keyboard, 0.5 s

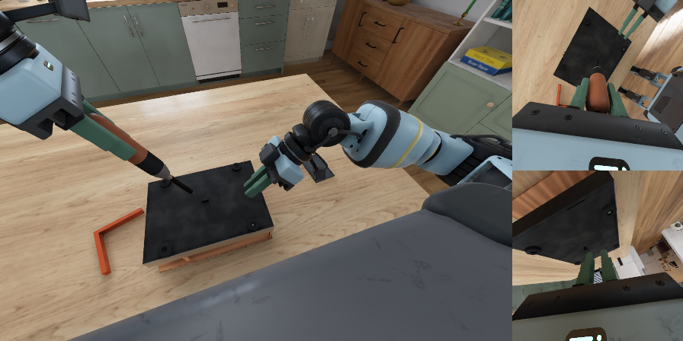R -12 367 225, -67 70 -25, 17 -19 -97, 14. L -201 196 199, 30 95 10, 57 -10 -81, 32. Base. Head -18 53. Camera 550, 0 80 60, 100 0 0

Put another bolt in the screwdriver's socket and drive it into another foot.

R> d90 f44 w60 k17 e22 l26 L> a58 f30 w78 k4 e6 j16 x32
